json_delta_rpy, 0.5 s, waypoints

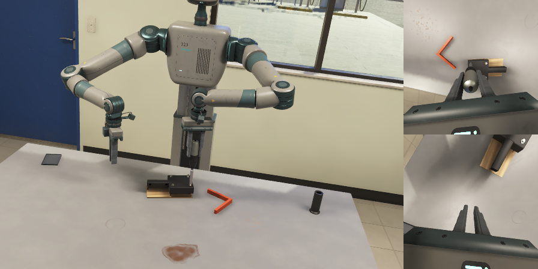R 537 -270 147, 0 1 -100, 83 56 0, 19. L 498 84 219, 0 -1 -100, 41 -91 1, 37. Camera 2166 275 1020, -92 -9 -39, -14 99 10

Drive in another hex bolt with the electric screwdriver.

{"right": {"position": {"x": 0.2, "y": -0.1, "z": 0.0}}, "left": {"position": {"x": 0.0, "y": 0.4, "z": -4.5}, "rotation": {"roll": 0.3, "pitch": -0.2, "yaw": 0.0}, "grip": 0.08}}
